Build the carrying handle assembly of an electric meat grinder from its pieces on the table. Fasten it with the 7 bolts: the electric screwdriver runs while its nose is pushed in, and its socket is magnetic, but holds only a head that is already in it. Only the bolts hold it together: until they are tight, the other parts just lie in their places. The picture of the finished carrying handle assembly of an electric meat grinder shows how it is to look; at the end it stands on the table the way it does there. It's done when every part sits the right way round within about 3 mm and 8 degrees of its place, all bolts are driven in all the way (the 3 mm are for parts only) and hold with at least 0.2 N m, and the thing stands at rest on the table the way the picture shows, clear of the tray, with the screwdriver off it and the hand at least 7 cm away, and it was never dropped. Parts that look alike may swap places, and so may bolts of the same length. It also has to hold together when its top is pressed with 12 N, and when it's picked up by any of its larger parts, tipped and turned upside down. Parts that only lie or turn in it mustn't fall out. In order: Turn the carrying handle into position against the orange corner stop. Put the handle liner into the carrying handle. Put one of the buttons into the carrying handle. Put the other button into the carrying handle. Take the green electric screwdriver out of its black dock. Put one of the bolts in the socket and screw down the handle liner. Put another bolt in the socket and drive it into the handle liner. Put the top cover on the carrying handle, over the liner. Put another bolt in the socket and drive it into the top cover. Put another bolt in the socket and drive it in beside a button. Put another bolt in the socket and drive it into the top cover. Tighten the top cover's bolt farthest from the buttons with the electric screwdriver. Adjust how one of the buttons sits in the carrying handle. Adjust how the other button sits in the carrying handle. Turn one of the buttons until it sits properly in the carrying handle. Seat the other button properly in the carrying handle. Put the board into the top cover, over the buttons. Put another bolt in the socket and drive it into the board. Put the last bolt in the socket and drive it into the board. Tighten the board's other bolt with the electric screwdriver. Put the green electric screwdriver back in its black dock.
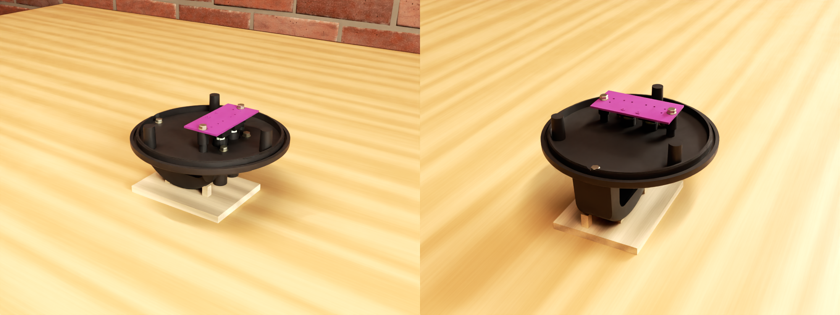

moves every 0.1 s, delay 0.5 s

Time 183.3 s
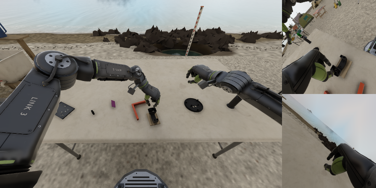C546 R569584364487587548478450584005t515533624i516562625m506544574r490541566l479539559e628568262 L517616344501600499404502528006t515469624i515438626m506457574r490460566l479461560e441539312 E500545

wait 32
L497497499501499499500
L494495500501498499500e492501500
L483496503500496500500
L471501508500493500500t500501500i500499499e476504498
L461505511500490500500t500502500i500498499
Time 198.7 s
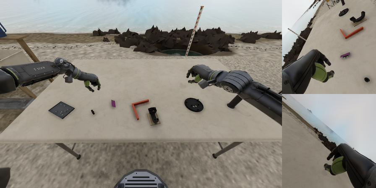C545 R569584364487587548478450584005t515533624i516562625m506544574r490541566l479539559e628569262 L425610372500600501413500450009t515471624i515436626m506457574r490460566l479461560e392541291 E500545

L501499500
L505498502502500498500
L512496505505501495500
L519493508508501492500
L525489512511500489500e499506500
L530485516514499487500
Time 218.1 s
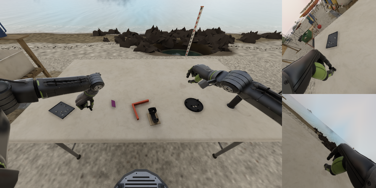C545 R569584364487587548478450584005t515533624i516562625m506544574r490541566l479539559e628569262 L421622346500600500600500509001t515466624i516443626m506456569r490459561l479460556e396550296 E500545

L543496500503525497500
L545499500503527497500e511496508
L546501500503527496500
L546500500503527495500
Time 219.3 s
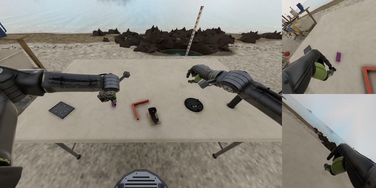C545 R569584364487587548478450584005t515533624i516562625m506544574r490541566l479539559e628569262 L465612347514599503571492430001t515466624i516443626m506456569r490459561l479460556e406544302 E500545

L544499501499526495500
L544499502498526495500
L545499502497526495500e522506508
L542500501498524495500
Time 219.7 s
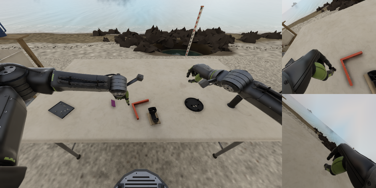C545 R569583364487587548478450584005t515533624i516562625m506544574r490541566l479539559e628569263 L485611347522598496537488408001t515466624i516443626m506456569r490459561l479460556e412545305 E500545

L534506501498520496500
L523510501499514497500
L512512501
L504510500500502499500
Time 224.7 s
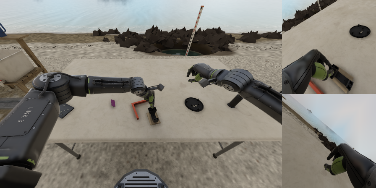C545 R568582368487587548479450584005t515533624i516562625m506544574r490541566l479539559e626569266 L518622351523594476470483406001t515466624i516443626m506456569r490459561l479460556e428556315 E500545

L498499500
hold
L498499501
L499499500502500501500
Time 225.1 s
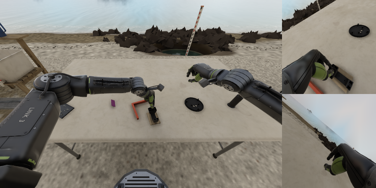C545 R568582368487587548479450584005t515533624i516562625m506544574r490541566l479539559e626569266 L518623351523594474469482407001t515466624i516443626m506456569r490459561l479460556e428556315 E500545

L501499498504500503500
L503498496507500506500
L503498495508500507500
L503498495508500507500
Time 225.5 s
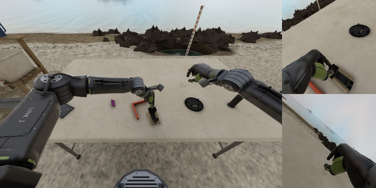C545 R568582368487587548479450584005t515533624i516562625m506544574r490541566l479539559e626569266 L518623351523594474469482407001t515466624i516443626m506456569r490459561l479460556e428556315 E500545

L502499495508500507500
L503499494507500507500
L503499495507500507500e516492502
L503499496507500507500
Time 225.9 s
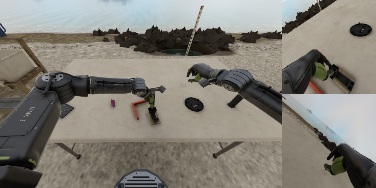C545 R568582368487587548479450584005t515533624i516562625m506544574r490541566l479539559e626569266 L519623351517597481470487406001t515466624i516443626m506456569r490459561l479460556e431554316 E500545

L502499496506500505500
L501501496504500504500
hold
hold
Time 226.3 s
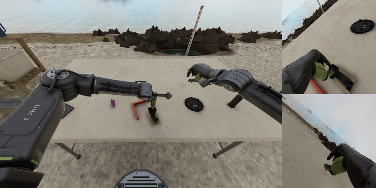C545 R568582368488587548479450584005t515533624i516562625m506544574r490541566l479539559e626568266 L520623349507599492471494404001t515466624i516443626m506456569r490459561l479460556e436551317 E500545

hold
hold
hold
L499499499500500499500
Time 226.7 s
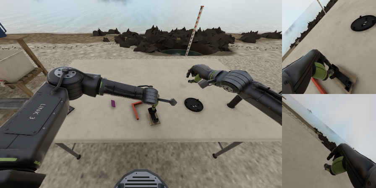C545 R569584364487587548478450584005t515533624i516562625m506544574r490541566l479539559e628569263 L522624345500600500471500404001t515466624i516443626m506456569r490459561l479460556e441551313 E500545

L498500499501500497500
L496501498501500495500
L496501498501500494500
L497501498501500495500
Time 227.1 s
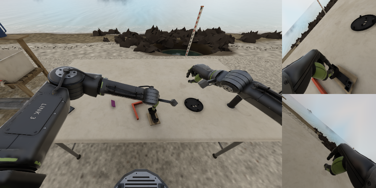C545 R569584364487587548478450584005t515533624i516562625m506544574r490541566l479539559e628569263 L522624345500600500471500404001t515466624i516443626m506456569r490459561l479460556e441551313 E500545

L498501499500500497500
L499502499
hold
L499501499
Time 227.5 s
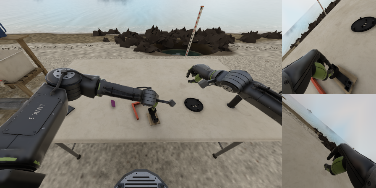C545 R569584364487587548478450584005t515533624i516562625m506544574r490541566l479539559e628569263 L521625345506600501471502404001t515466624i516443626m506456569r490459561l479460556e438553313 E500545

hold
hold
hold
hold
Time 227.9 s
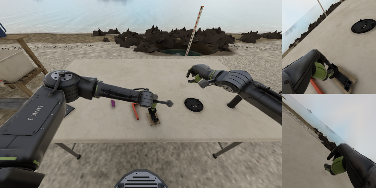C545 R569584364487587548478450584005t515533624i516562625m506544574r490541566l479539559e628569263 L521626345508600501472503404001t515466624i516443626m506456569r490459561l479460556e437555313 E500545

hold
L500499499500500501500
L501499499500500502500
L502499500500500504500
L502500500499500505500
L502500499499500505500
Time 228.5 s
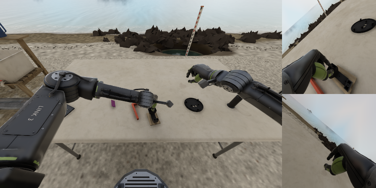C545 R569584364487587548478450584005t515533624i516562625m506544574r490541566l479539559e628569263 L521626345508600501472503404001t515466624i516443626m506456569r490459561l479460556e436555313 E500545

L501501499
L500501500500500501500
hold
hold
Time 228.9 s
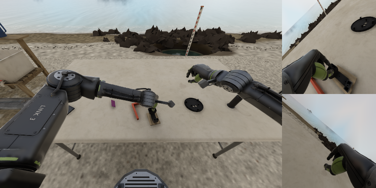C545 R569584364487587548478450584005t515533624i516562625m506544574r490541566l479539559e628569263 L522627345503600500471501404001t515466624i516443626m506456569r490459561l479460556e440554313 E500545

hold
hold
hold
hold
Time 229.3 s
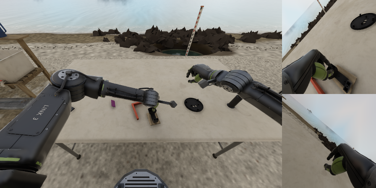C545 R569584364487587548478450584005t515533624i516562625m506544574r490541566l479539559e628569263 L522627345500600499471499404001t515466624i516443626m506456569r490459561l479460556e442554313 E500545

Lt500497499
L499499499t500499500i500501500
Lt500501500i500499500
Lt500503500i500497500
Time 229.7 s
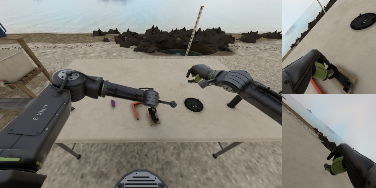C545 R569584364487587548478450584005t515533624i516562625m506544574r490541566l479539559e628569263 L522627345500600499471499404001t515466624i516443626m506456569r490459561l479460556e442554313 E500545

Lt500503500
hold
Lt500499500i499497500m500500502r500500502l500500501
Lt500499500l500500502
Lm500500502r500501503
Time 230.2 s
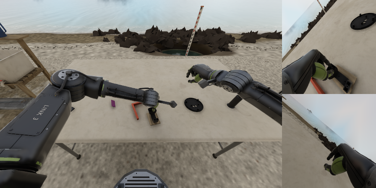C545 R569584364487587548478450584005t515533624i516562625m506544574r490541566l479539559e628569263 L522627345500600500471500404003t515467625i516442626m506456569r490459561l479460556e442554313 E500545

Lm500500502r500500502l500500502
Lm500500502r500500502
Lm500500502
Lr500500501
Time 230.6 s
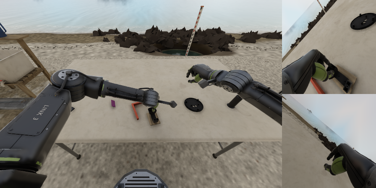C545 R569584364487587548478450584005t515533624i516562625m506544574r490541566l479539559e628569263 L522627345500600500471499404006t515469625i516439626m506456570r490459562l478460556e442554313 E500545

L499498499l501501501
L499497499
L499494499
L499490499
L499484499e500489500
L499479498
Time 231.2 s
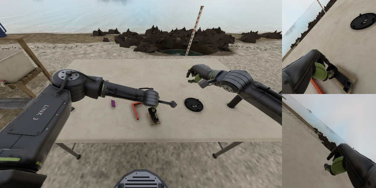C545 R569584364487587548478450584005t515533624i516562625m506544574r490541566l479539559e628569263 L522627345500600499471499404006t515468625i515438626m507456574r490460566l478460559e442554313 E500545

L499478499
L499483499
L499487499
hold
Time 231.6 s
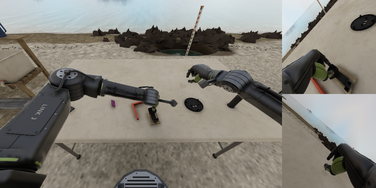C546 R569584364487587548478450584005t515533624i516562625m506544574r490541566l479539559e628569262 L522624345500600499471499404006t515468625i515438626m507456574r490460566l479461559e441551313 E500545

hold
hold
hold
hold
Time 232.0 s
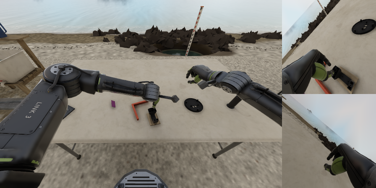C545 R569585364487587548478450584005t515533624i516562625m506544574r490541566l479539559e628569262 L522617345500600500471500404006t515468625i515438626m507456574r490460566l479461559e440548313 E500545

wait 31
B502502500
B509509500
B519521500
B529531500
B535537500
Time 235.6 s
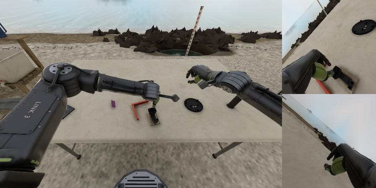C545 R569585364487587548478450584005t515533624i516562625m506544574r490541566l479539559e628569262 L522617345500600500471499404006t515468625i515438626m507456574r490460566l479461559e440548313 E500545

B535537501
B530532501
B520522500
L505496494501500501500 B509510499
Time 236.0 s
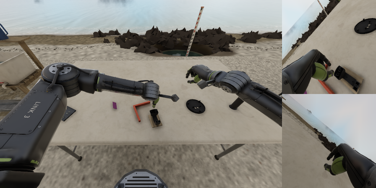C544 R565585365488586549480450584005t515533624i516562625m506544574r490541566l479539559e621570264 L518617347499600500470500405006t515468625i515438626m507456574r490460566l479461559e434548317 E500545

hold
hold
hold
hold
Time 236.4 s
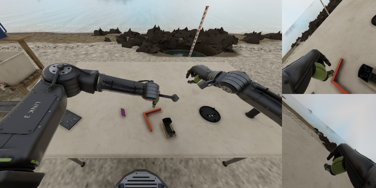C545 R570584368488587548478451584005t515533624i516562625m506544574r490541566l479539559e630568265 L522616349500600499472499404006t515468625i515438626m507456574r490460566l479461559e442546315 E500545

hold
hold
hold
hold
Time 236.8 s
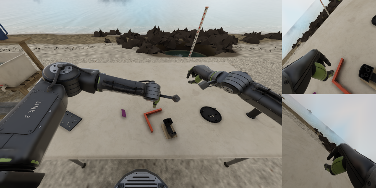C544 R572583366487587548478450584005t515533624i516562625m506544574r490541566l479539559e630568265 L525615347499600500472500404006t515468625i515438626m507456574r490460566l479461559e443546315 E500545

hold
hold
hold
hold
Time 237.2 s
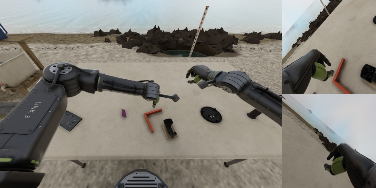C545 R568586367488587548479450584005t515533624i516562625m506544574r490541566l479539559e627571265 L521619348499600500471499404006t515468625i515438626m507456574r490460566l479461559e440549316 E500545

hold
hold
hold
hold
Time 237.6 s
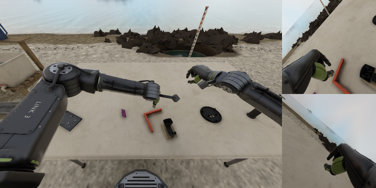C545 R566585365487587548478450584005t515533624i516562625m506544574r490541566l479539559e625570264 L519618346499600500472500404006t515468625i515438626m507456574r490460566l479461559e438549313 E500545

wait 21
Lt500506501i500493501
Lt500519502i499478502
Lt500534501i499465500
Lt500536498i500466497
Lt500526496i501478496
hold
hold
hold
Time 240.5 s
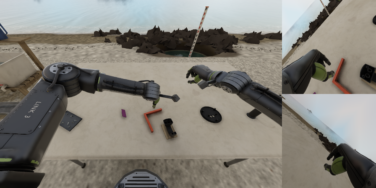C545 R566585365487587548478450584005t515533624i516562625m506544574r490541566l479539559e626570264 L519618346499600500472500404025t515480626i515423628m507456574r490460566l479461559e438549313 E500545

hold
hold
L498498499t500485501i500512501
L496496500t500484500
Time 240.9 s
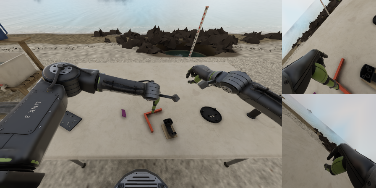C545 R566585365487587548478450584005t515533624i516562625m506544574r490541566l479539559e626570264 L519618346499600500472500404070t515511623i515396624m507456574r490460566l479461559e438549313 E500545

L491495500t500486498i500512499
L484496501500501500500t500491493i500511489
L475498503500502500500t501489486i501513483
L468501504500503500500t501490485i501511485
L464504505500503500500t501489489i501510492e468499493
L463506505500502500500t501489495i501510498
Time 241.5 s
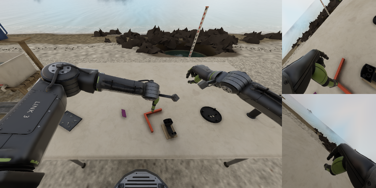C545 R566585365487587548478450584005t515533624i516562625m506544574r490541566l479539559e625570264 L517617346499600500472500404049t515496623i515408625m507456574r490460566l479461559e436548313 E500545

L462506505500502499500t501489499i501512500
L461506505500503499500t501491500i501505500
L460507505500503500500i501505500e468500487
L461507504500503500500t500496500i500503500
